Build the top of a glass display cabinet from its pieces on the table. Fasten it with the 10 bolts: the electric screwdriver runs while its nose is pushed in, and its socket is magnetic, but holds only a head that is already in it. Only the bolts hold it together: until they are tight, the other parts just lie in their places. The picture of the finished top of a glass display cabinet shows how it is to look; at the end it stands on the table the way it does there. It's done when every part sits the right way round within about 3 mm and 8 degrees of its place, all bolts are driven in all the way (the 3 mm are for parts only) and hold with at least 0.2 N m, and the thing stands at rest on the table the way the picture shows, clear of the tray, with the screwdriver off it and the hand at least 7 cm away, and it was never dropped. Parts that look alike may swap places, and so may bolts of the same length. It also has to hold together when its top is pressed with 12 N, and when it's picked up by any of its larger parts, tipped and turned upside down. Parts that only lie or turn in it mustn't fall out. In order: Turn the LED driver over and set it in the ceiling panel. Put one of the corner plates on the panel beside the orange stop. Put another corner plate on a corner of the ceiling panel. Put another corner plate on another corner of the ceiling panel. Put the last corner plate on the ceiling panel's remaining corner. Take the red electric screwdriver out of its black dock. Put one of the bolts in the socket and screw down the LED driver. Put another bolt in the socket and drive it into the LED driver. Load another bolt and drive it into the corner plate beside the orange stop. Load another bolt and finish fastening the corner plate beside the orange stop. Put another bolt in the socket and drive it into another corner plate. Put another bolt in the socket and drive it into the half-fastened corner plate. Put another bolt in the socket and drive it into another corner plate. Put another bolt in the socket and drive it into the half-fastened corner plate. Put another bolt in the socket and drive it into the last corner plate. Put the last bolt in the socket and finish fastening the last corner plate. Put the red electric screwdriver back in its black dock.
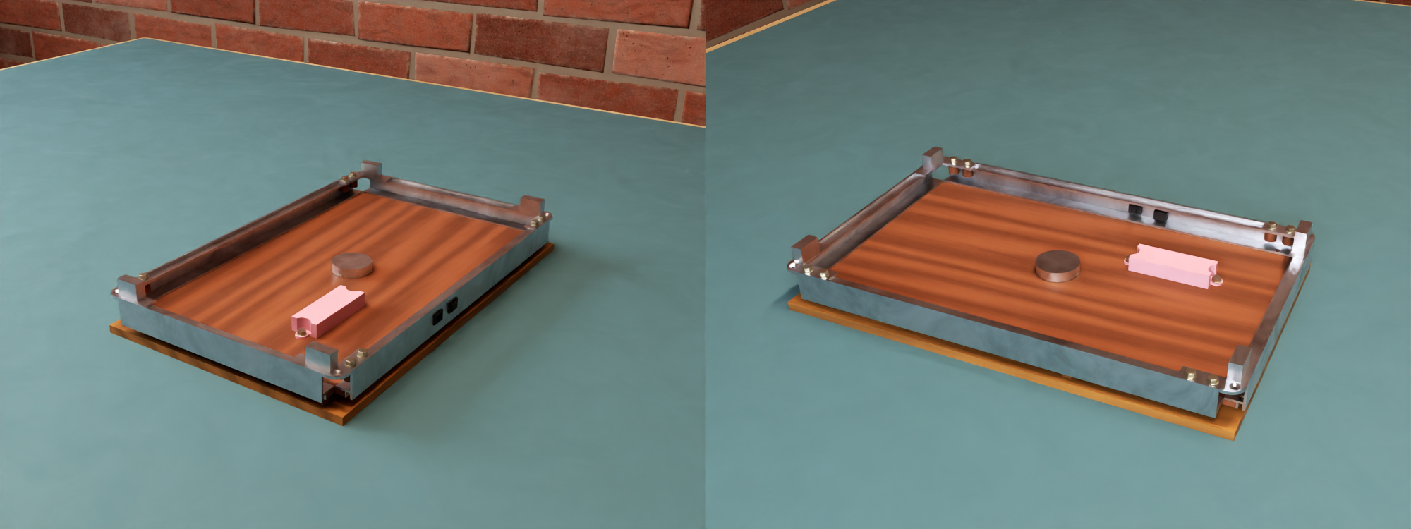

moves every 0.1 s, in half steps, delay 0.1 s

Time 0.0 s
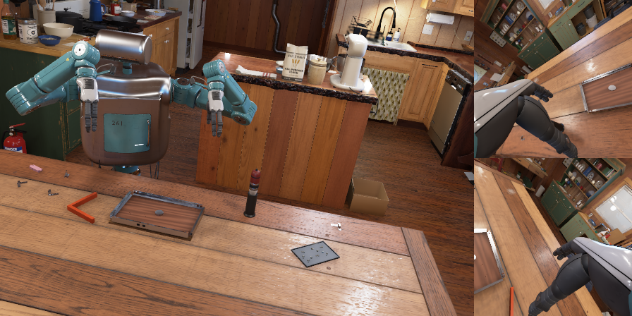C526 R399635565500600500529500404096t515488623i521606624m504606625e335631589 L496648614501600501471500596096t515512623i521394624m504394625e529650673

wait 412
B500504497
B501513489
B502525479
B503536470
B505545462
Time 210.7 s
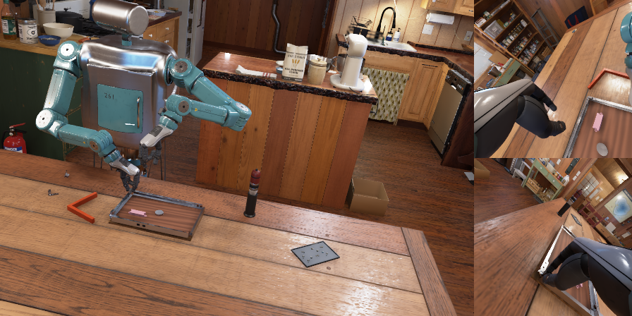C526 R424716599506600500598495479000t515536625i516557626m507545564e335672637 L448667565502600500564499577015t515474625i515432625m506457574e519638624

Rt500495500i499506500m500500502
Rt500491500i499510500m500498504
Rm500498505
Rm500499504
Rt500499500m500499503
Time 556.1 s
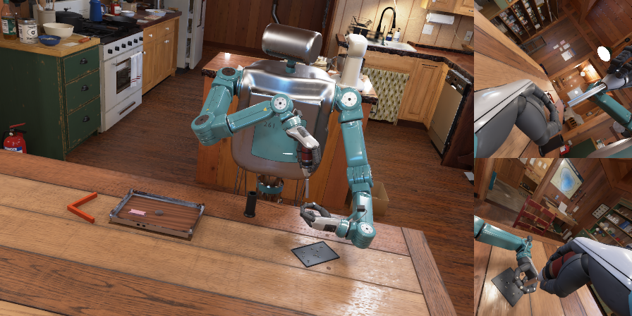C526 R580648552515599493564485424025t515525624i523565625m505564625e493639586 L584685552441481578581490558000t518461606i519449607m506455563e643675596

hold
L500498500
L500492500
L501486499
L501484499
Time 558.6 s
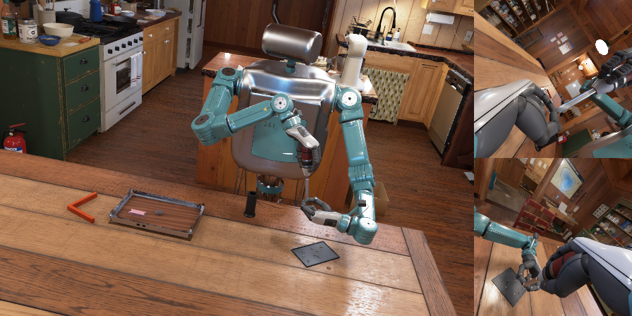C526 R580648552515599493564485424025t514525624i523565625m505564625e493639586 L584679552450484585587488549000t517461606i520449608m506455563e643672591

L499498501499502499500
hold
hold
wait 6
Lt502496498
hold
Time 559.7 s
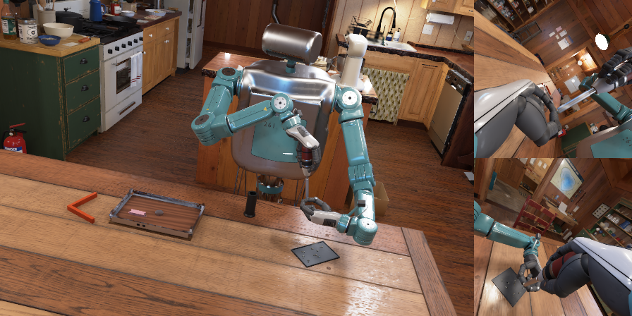C526 R580648552515599493564485424025t514524624i523565625m505564625e493639586 L584679552451484586587487547000t517461606i520449608m506455563e643672591

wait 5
Rt504535487
L500500500499496501500
L500502500499490501500
L501502501499486501500
R501498501499500499500 L501500501496484501500
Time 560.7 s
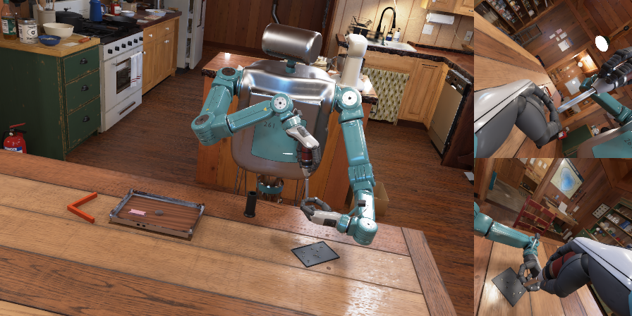C526 R580648552515599493564485424025t515524624i523565625m505564625e493639586 L584679552449484584586488550000t518461606i520449608m506455563e643673592

L501500501496480501500
R500498500 L501500501494474503500
L501500501494470503500
L501498501494468503500t502495498i501505497
L503498503496466504500
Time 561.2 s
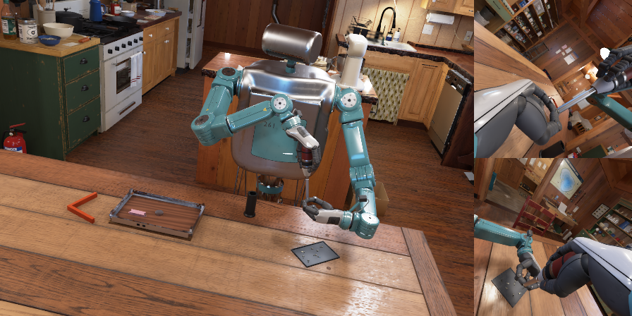C526 R580648552516598493564484425025t515524624i523565625m505564625e493639586 L584679552433487573574492567000t518461606i520449608m506455563e648678603

L503500503494466505500
L501500501494468505500
L501500501494468503500
L500500503496478501500
L499500501499496501500
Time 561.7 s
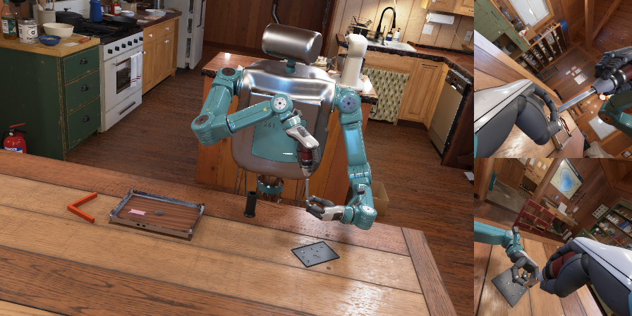C526 R580648552516598493564484425025t515525624i523565625m505564625e493639586 L584679551414488550551498586000t519461606i521449608m506455563e651683618

L499498499503514500500
Ri498484495 L497498497506526497500
L499498499506524497500
hold
hold
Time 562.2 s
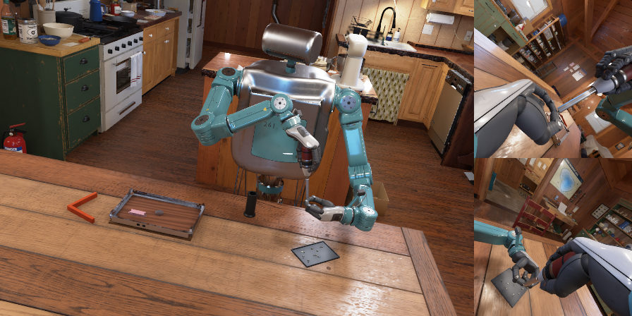C526 R580648552516598492564484425025t515524624i524565625m505564625e493639586 L584679552420487559560496580000t519461606i521449608m506455563e650681613

Rt503534487
Ri497485495
Rm500486494
hold
hold
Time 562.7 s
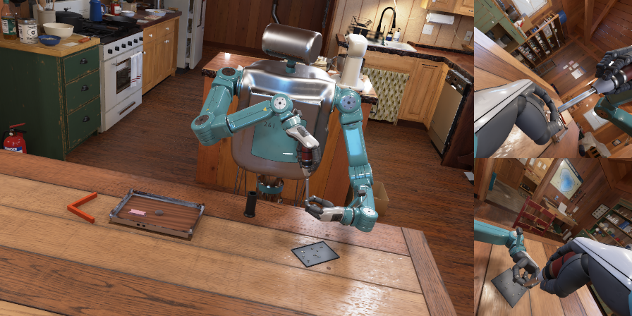C526 R580648552516598492564484425025t515524624i523565625m505564625e493639586 L584679552420488559560496580000t519461606i521449608m506455563e650681613

hold
hold
hold
Lt501494497
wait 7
L500500500499494501500
L501500501496486501500
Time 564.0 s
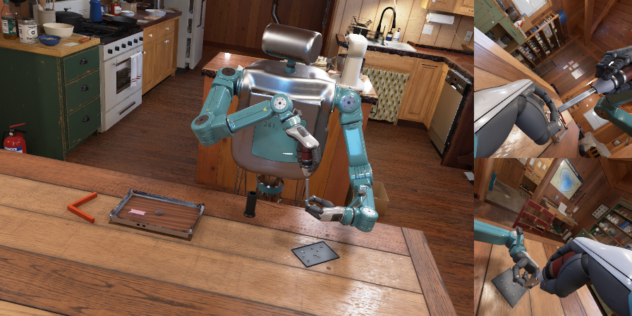C526 R580648552516598493564484425025t515524624i523565625m505564625e493639586 L584679552420488559560496580000t519461606i520449608m506455563e650682613

L500500503496482501500
L500498503496480501500
L501500501496474504500
L501500501494466505500t502494497e497514559
L500500503493462504500
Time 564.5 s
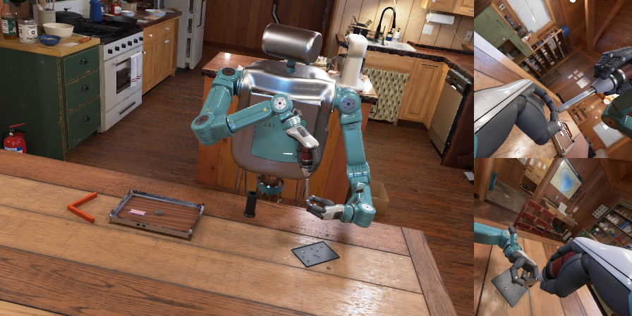C526 R580648552516598493564484425025t515524624i523565625m505564625e493639586 L584679551412488545546500589000t518461606i520449608m506455563e650684621

L500498503493462504500
L500498503493464504500
L500500503493464504500
L500500503493462504500e469506561
L500500503496466504500e478502553
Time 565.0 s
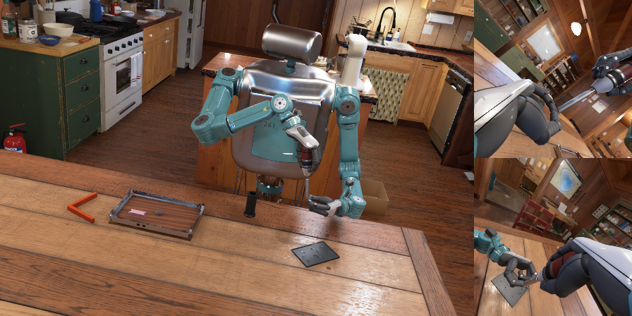C526 R580648552516598492564484425025t514524624i523565625m505564625e493639586 L583679551402487514513507599000t519461606i521449608m506455563e645687638

L500500503499484501500
L500498500500504500500
L499498499504520499500
L499498499506528497500
L499498499503520497500
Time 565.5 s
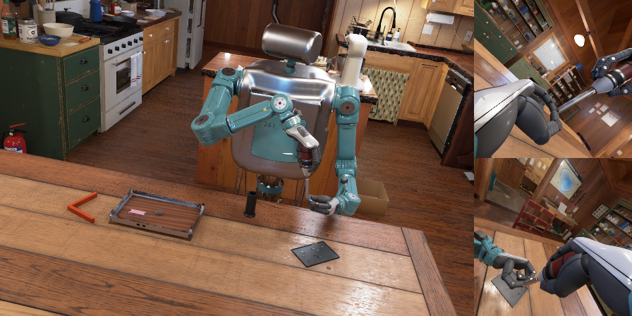C526 R580648552516598492564484425025t515524624i523565625m505564625e493639586 L583679551401486509508508599000t519461606i521449608m506455563e646687639

hold
L499498501
hold
hold
hold
Rt502534487
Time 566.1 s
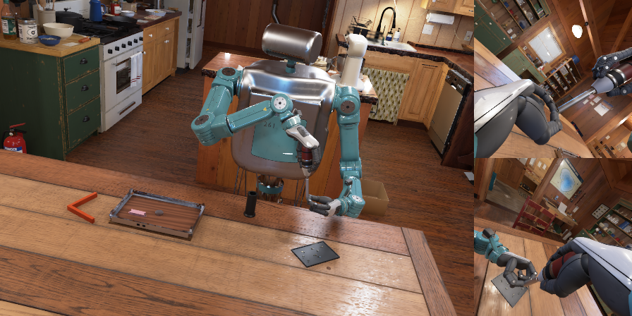C526 R580648552516598493564484425025t515524624i523565625m505564625e493639586 L583679551402487514514507599000t519461606i521449608m506455563e647687638

hold
hold
Rt503534487
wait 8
L500498500501504499500
L500500500503510500500
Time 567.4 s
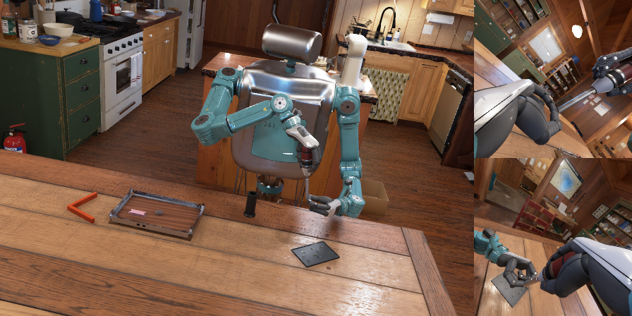C526 R580648552516598493564484425025t514524624i523565625m505564625e493639586 L583679551402487515514507599000t519461606i521449608m506455563e647687638

L500500500503514500500
L500500500503516497500
L499498499504522496500
L499498499506528497500
L499500499506530497500
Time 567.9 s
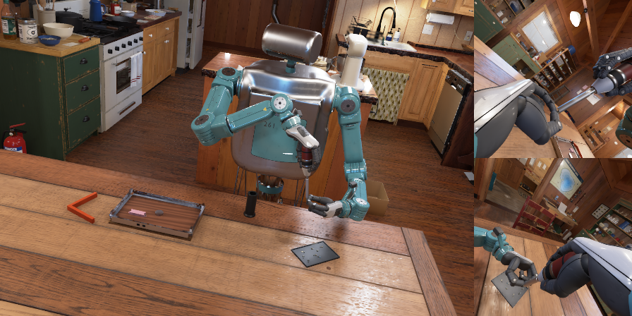C526 R580648552516598493564484425025t514524624i523565625m505564625e493639586 L583679551406487532532503595000t519461606i521449608m506455563e651685628

L499500499504530496500
L499498499504530496500
R500500500 L499498499506532495500
hold
L501498499500500500500
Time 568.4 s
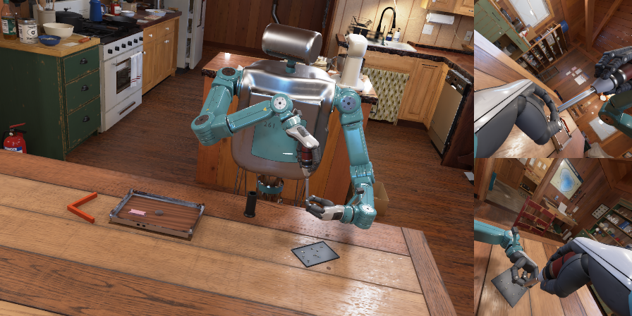C526 R580648552516598492564484425025t514524624i523565625m505564625e493639586 L584679552417488554555497584000t519461606i521449607m506455563e653681615

L500498503497484503500
L500496503494474503500
L500496500496476501500e504508540
hold
hold
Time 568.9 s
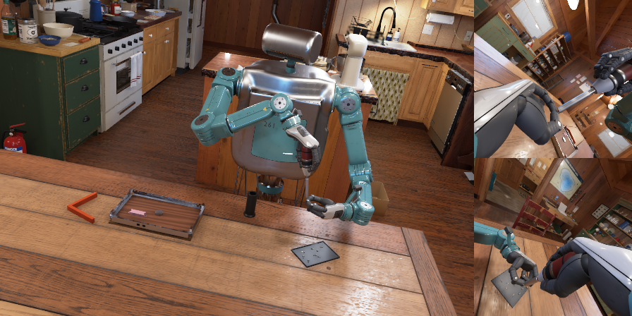C526 R580648552516598492564484425025t514524624i523565625m505564625e493639586 L583679551410488541541500591000t519461606i521449608m506455563e653683623

L499498501
hold
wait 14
L500500500500504500500
L500502500501512499500
L499502499503516497500
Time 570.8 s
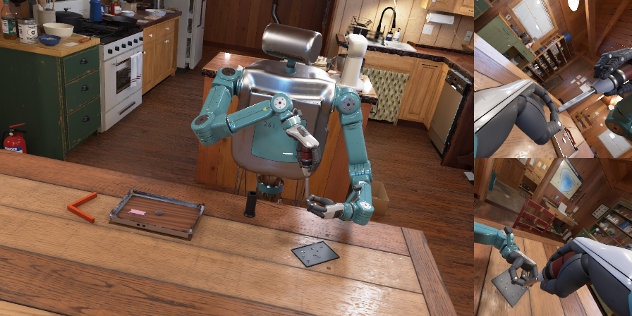C526 R580648552516598493564484425025t514524624i523565625m505564625e493639586 L583679551411488543543500590000t519461606i521449608m506455563e653683621

L499500499503518497500
L500500500503522497500
L499500499506528497500
L497500500507532496500
L497500500506534495500
